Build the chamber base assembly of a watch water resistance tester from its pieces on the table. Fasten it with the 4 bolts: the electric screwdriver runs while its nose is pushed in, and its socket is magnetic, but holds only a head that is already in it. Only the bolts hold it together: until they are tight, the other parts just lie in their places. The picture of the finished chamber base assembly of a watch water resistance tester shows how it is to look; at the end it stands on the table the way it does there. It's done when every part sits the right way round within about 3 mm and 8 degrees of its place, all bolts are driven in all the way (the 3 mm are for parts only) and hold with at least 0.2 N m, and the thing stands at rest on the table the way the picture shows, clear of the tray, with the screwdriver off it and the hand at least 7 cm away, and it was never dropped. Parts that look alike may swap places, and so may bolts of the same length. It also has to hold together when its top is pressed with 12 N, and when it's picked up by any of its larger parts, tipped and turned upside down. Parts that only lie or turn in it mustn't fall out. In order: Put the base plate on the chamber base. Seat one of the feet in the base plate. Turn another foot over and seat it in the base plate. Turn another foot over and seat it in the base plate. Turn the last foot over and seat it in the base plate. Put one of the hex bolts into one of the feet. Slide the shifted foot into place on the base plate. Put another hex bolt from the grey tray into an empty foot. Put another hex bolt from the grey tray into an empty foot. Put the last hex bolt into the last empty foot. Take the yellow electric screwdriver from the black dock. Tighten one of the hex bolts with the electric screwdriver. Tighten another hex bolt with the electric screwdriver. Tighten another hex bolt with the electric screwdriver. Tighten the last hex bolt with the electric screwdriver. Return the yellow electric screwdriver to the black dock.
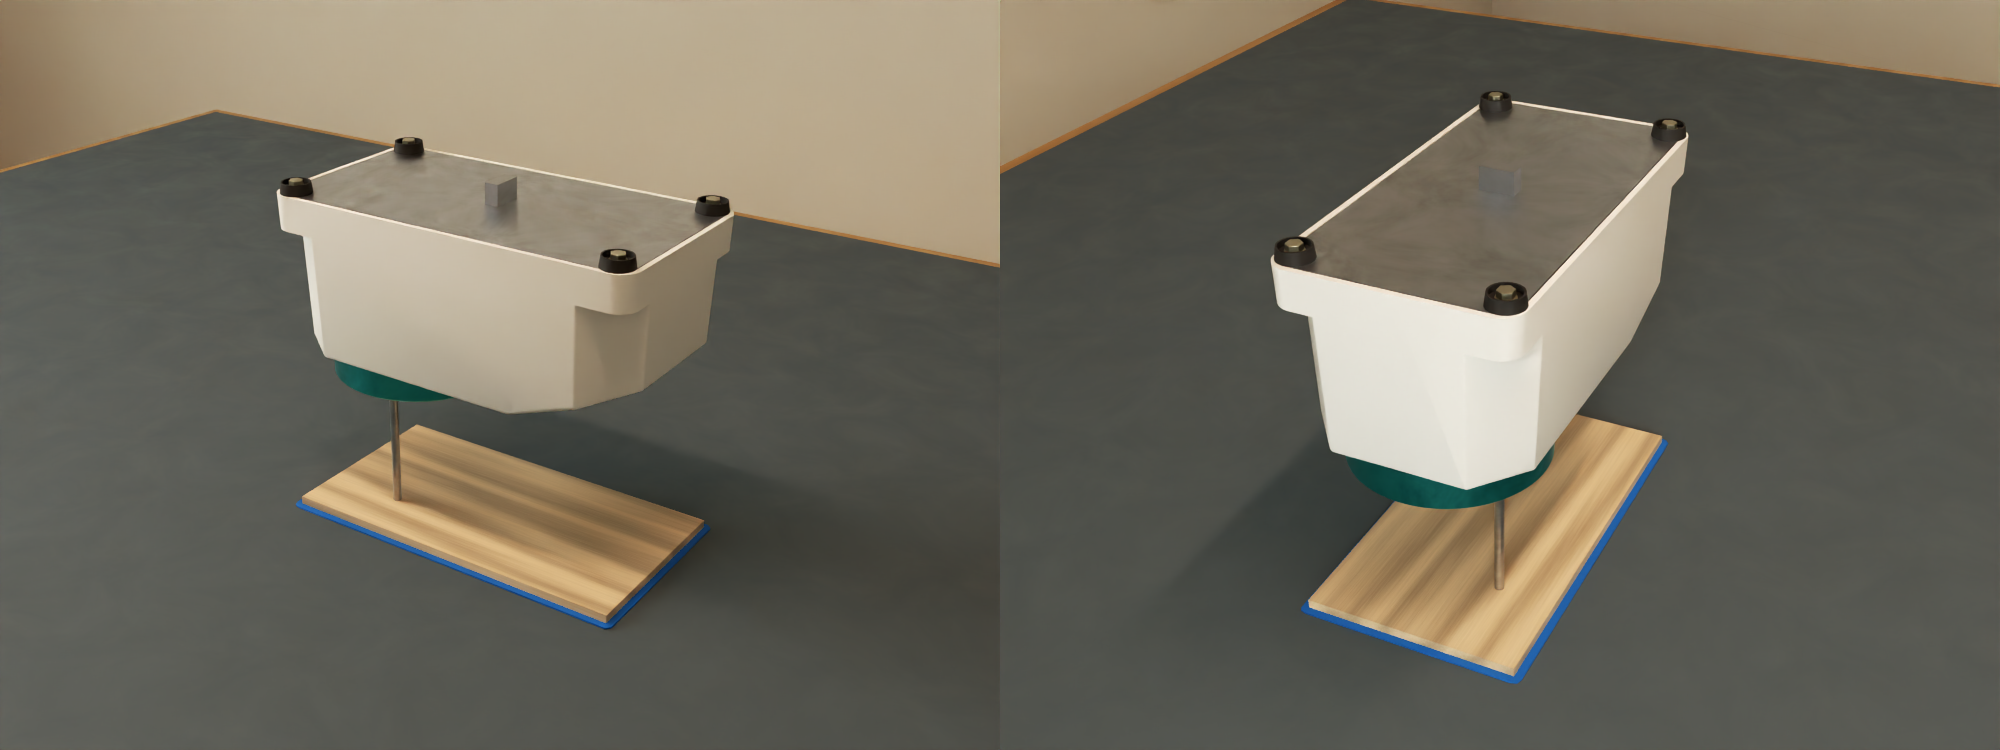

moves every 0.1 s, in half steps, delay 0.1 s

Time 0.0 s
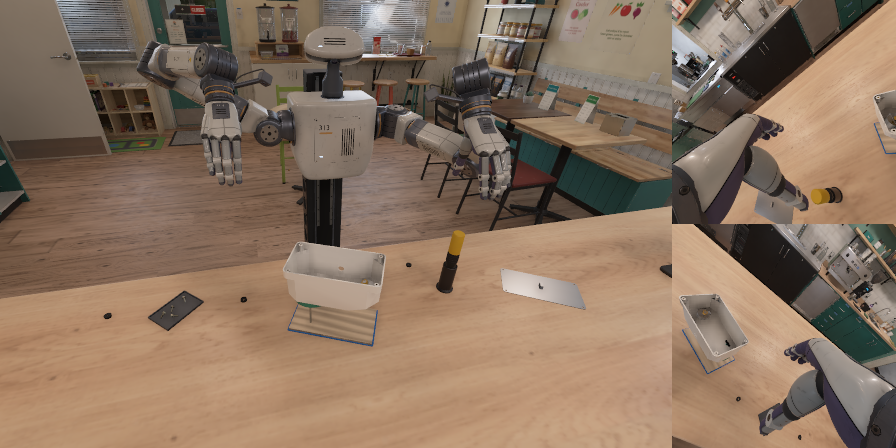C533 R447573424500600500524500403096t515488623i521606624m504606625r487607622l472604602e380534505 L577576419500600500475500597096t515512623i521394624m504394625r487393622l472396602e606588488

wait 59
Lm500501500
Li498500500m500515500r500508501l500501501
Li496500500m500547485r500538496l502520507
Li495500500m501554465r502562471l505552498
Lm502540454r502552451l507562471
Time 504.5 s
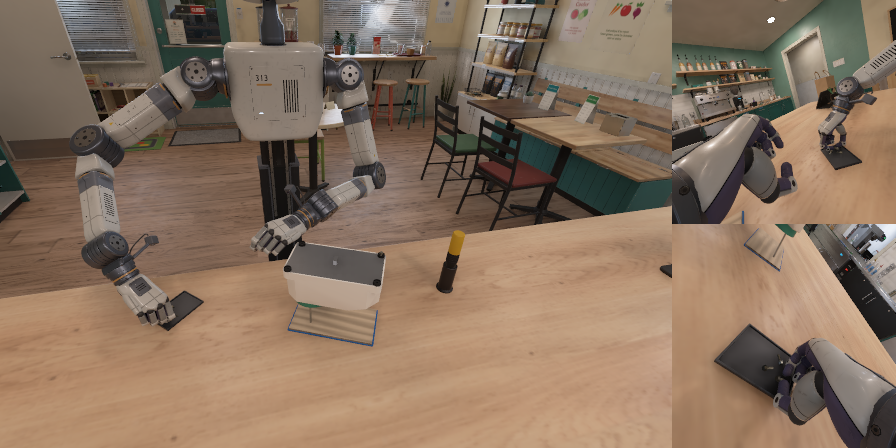C533 R391669399499600499588500452000t518537604i519557605m506543571r490540563l479539557e338582473 L452633425436571470531559575013t517473606i517434608m506457574r490460566l479461559e534623525

R500502500t500502500i500498500m500500497r500500497l500500498
R500504500t499496503i499503503m500500502r500500502l500500502
Rt499497502i499502502m500500506r500500505l500499505
R500504500t500501500i500499500m500500504r500500504l500500503
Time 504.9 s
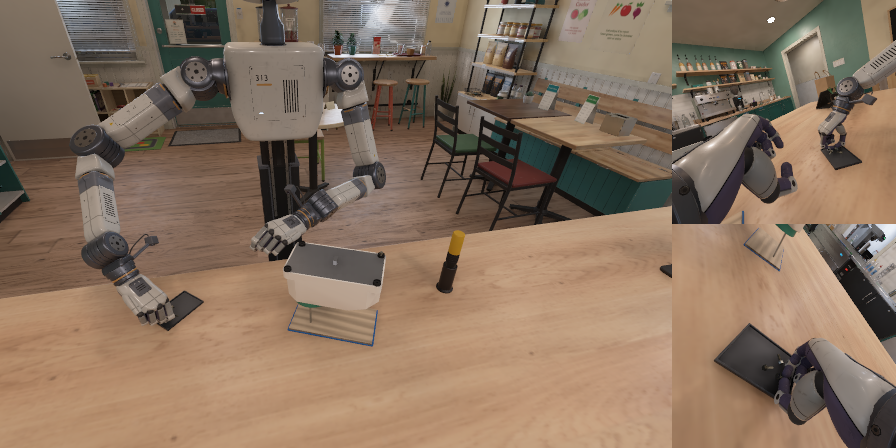C533 R391670399499600499588500452000t518539605i519556606m506543569r490540561l479540555e339582473 L452633425436571470531559575013t517473606i517434608m506457574r490460566l479461559e534623525

Rt501505498i501496499m500501498r500501498l500500498
Rt501505498i501495499m500500497r500500497l500500497
Rt500504498m500500497r500500497l501500498
Rm500500497r500500497l501501498
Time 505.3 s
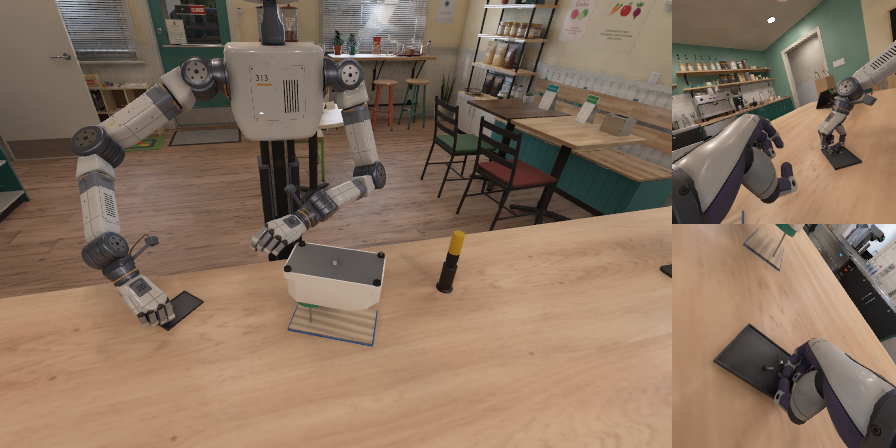C533 R392670399499600499587500452000t518539605i519554606m506543570r490540562l479539556e339582473 L452633425436571470531559575013t517473606i517434608m506457574r490460566l479461559e534623525

Rt500504498i500497499m500500497l501501498
Ri500496499m500500497r500500497l500500498
Rt500505498m500500497r500501497l500500498
Rm500500497l500500498
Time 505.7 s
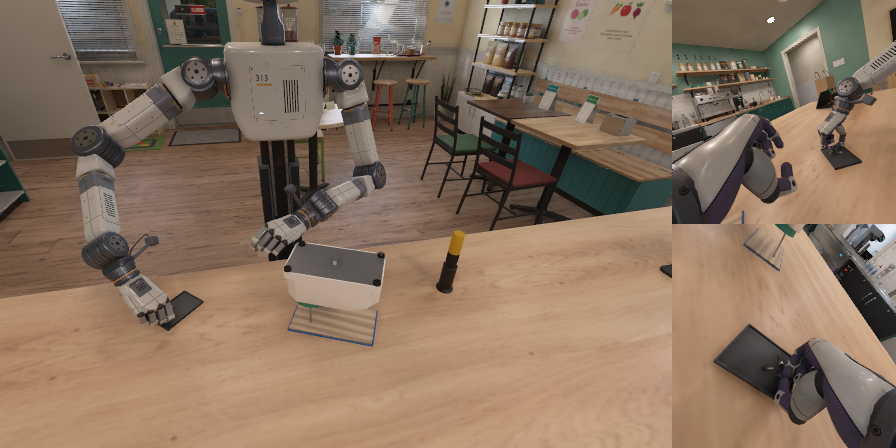C533 R392669399499600499588500452000t518539605i519554606m507543566r491540559l479540553e339582473 L452633425436571470531559575013t517473606i517434608m506457574r490460566l479461559e534623525

R498504500m500501498r499501498l500501498
Rm500501498r499501499e511546529
Rm500501499
R496504503i501496498m500501499r500502499l500501500
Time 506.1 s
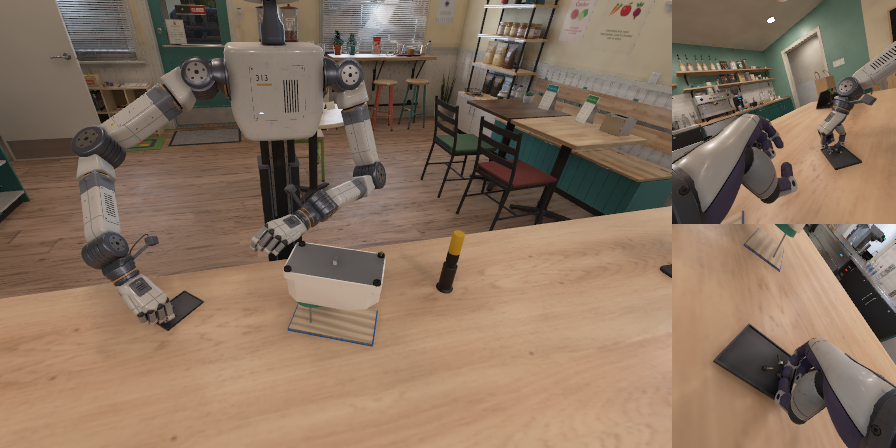C533 R392669399500600499588500452000t518540605i519554606m507544563r490542556l479541551e340588476 L452633425436571470531559575013t517473606i517434608m506457574r490460566l479461559e534624525

R496498501500500502500i501496499 L495492497
R498494498t501504498i501497499 L489488494
R500484498502500500500i500497499 L480484491
R504478501504502499500 L476484490
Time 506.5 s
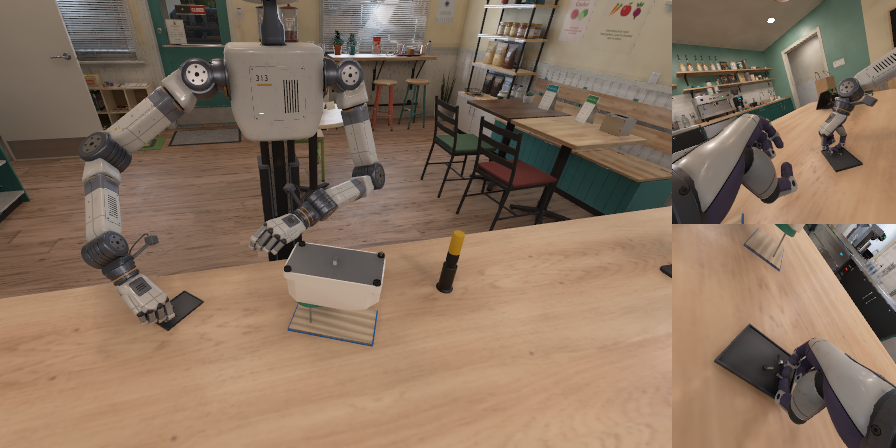C533 R391669399499600500587501452000t518540605i520554607m507545562r490543556l478542551e339587476 L451631424436571470531559575013t517473606i517434608m506457574r490460566l479461559e531624524

R515470506510504496500 L474486488
R528466510517508495500t500503499m500500501 L472494486
R543460516527512492500r500500501 L472504488
R556458522535516488500 L476514490
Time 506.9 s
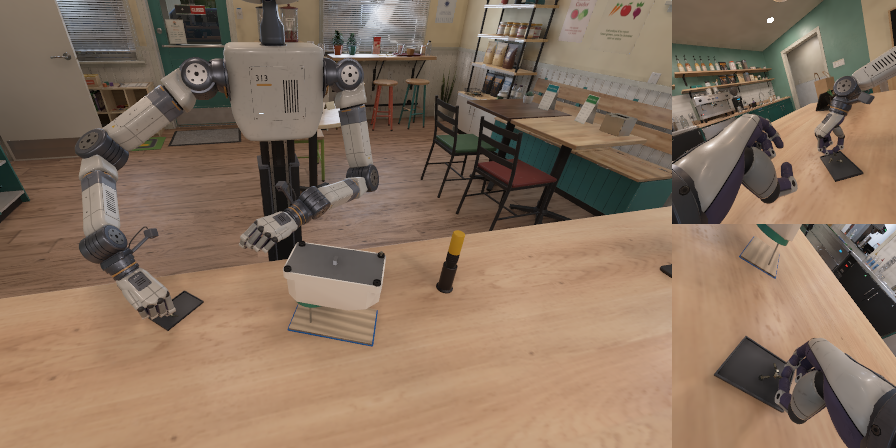C533 R395662401502600509585503448000t518540606i519554607m507545563r490543556l478542551e339585474 L445629421436571470531559575013t517473606i517434608m506457574r490460566l479461559e526625521

R571456529542518483500 L480516491
R580456532548520482500 L487514492
R582456534552522482500r500499500 L491510495
R582458534552522482500 L493508497
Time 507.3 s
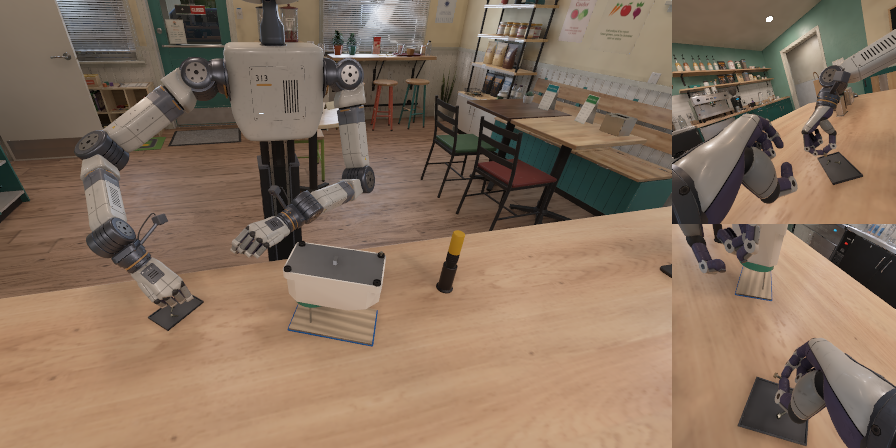C533 R411653408516591538578512439000t518540606i519554607m507545563r490543557l478542551e343586470 L441632419436571470531559575013t517473606i517434608m506457574r490460566l479461559e523624519

R578462534550522482500e525510480
R576464533548520482500t501502499m500499501
R565468528542518485500l500499501
R554474524534514486500t501503499m500500501
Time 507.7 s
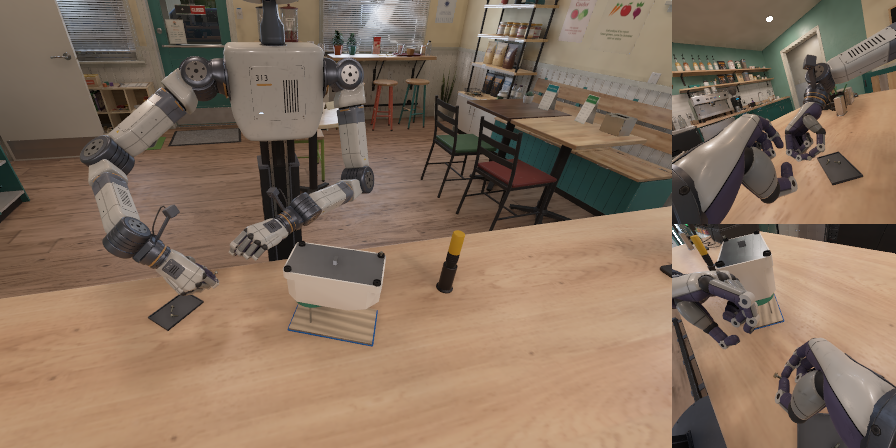C533 R428644416534570563571525434000t518540606i519554607m507544564r490542557l478542551e348589466 L440632419436571470531559575013t517473606i517434608m506457574r490460566l479461559e523624519

R539480516525510490500
R524488510515506494500
R511494506508504497500
R505498503i501496498
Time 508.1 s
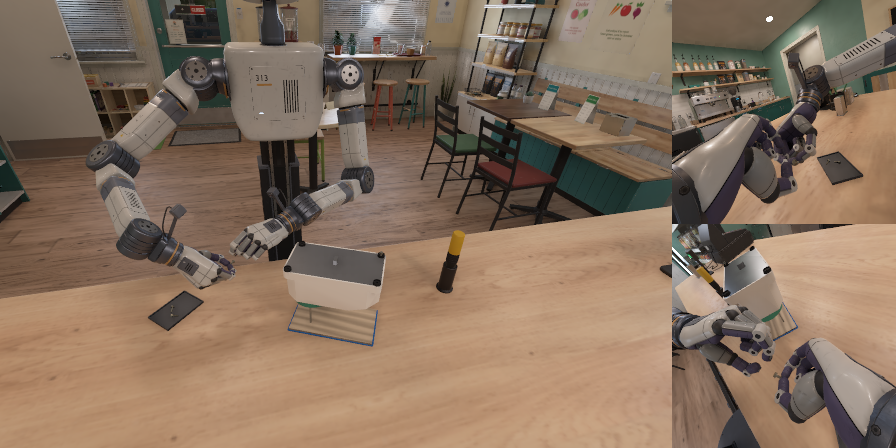C533 R436640420543557570568531433000t518540606i519554607m507545564r490542557l478541552e350590466 L440632419436571470531559575013t517473606i517434608m506457574r490460566l479461559e523624519

R500500500
hold
hold
hold
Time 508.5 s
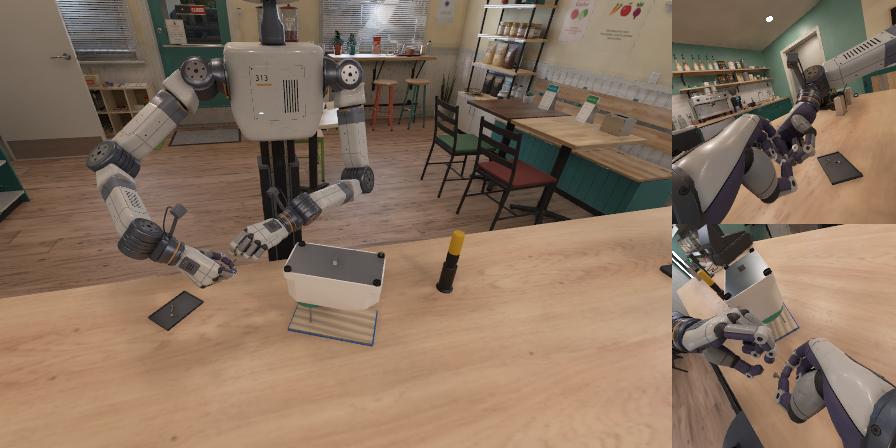C533 R436639420543556570567532433000t518540606i519554608m507545564r490542557l478541552e350590466 L440632419436571470531559575013t517473606i517434608m506457574r490460566l479461559e523624519

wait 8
L500502500498502498500
L498504498493508495500
L494504499487516492500
L489506498476524488500
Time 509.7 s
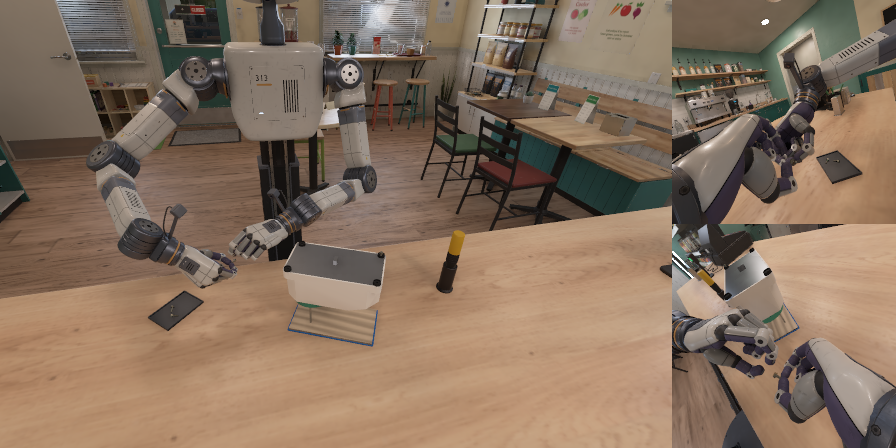C533 R436639420543556570567532433000t518540606i519554608m507545564r490542557l478541552e350590466 L440633419437572470537562569013t517473606i517434608m506457574r490460566l479461559e528622515

Rt500503499 L489512498471530484500e571444424
L493516495475526484500
L493514495480520489500e521468456
L489510498489512494500
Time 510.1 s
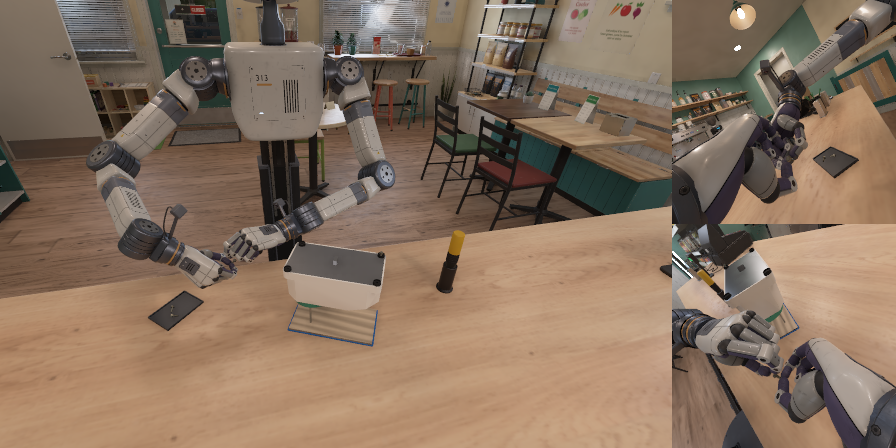C533 R436640420543556570567532433000t518540606i519554608m507545564r490542557l478541552e350590466 L438636418439572468555568549013t517473606i517434608m506457574r490460566l479461559e538613503

L491506497
L494504501498502500500
L498504500
L498502500
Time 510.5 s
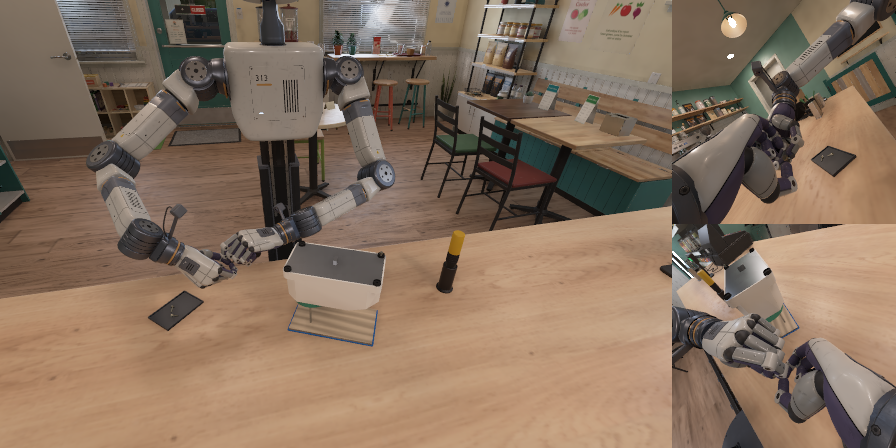C533 R436639420543556570567532433000t518540606i519554608m507545564r490542557l478541552e350590466 L437637418439572468556568546013t517473606i517434608m506457574r490460566l479461559e537613502

hold
hold
L500500500
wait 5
Lt501495500i501505500
hold
Lt500496500i500505500
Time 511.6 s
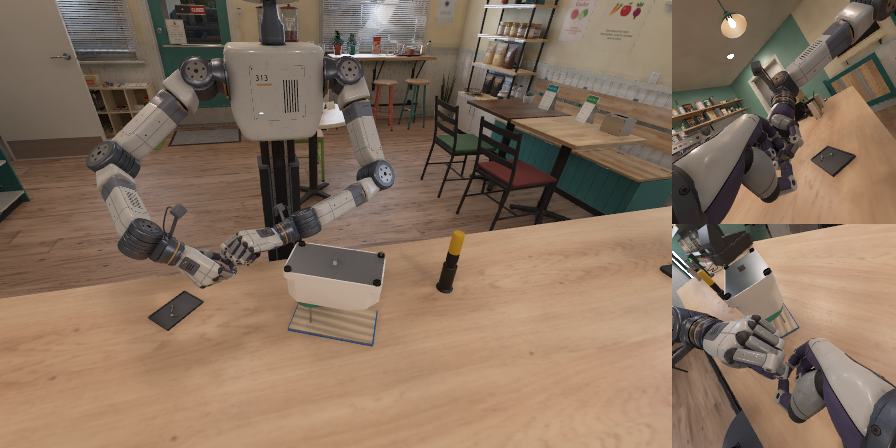C533 R436639420543556570567532433000t518540606i519554608m507545564r490542557l478541552e350590466 L436637418439572468556568546009t518470606i518436608m506457574r490460566l479461559e536613502

Ri501496497 Lt500498500i500505500
Li501505500
Lt500498500i501505500
Lt500497500i501505500
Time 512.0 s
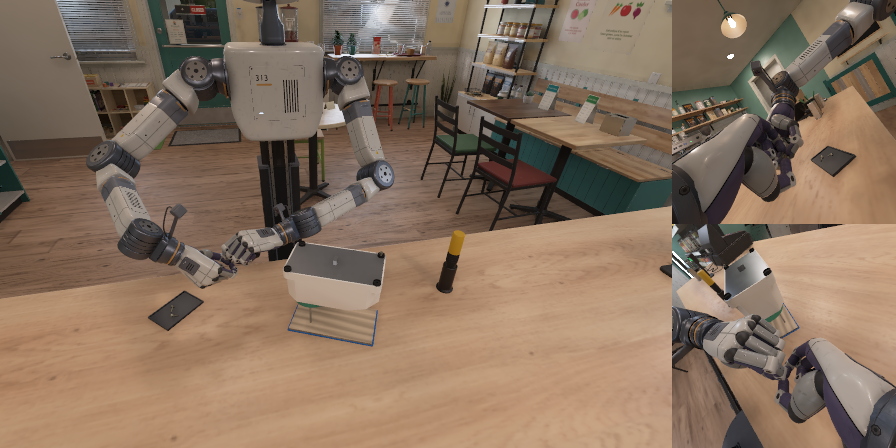C533 R436639420543556570567532433000t518540606i520554607m507545565r490542557l478541552e350590466 L436637418439572468556568546002t518467606i519443608m506457574r490460566l479461559e536613502

Lt500496500i500505500
Lt500502500i500505500
Lt500499499i500502499
Lt501497498i501503497m500500497r500500497l500499498
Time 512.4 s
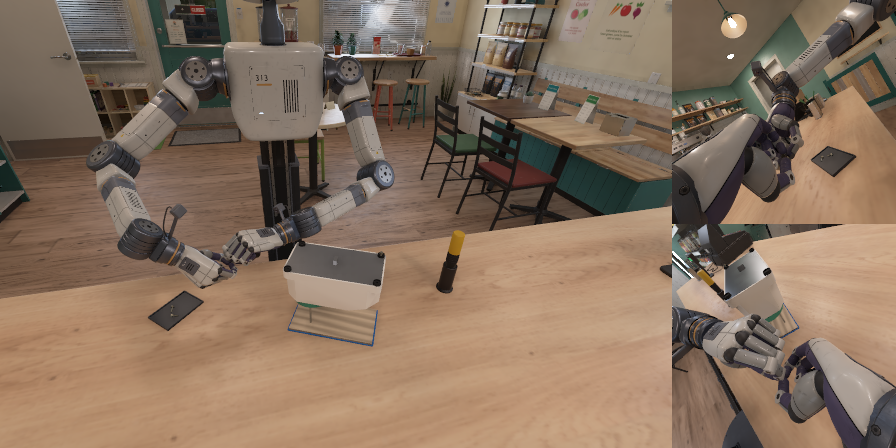C533 R436639420543556570567532433000t518540607i520554607m507545565r490542557l478541552e350590466 L436637418439572468556568546000t518467607i519446609m506457574r490460566l479461559e536613502

Ll501500497
Lt500495498i500503498m500500497r500500497l501499497
Lm501500497r500500497l501499498
Lm501500497r500500497l500500498
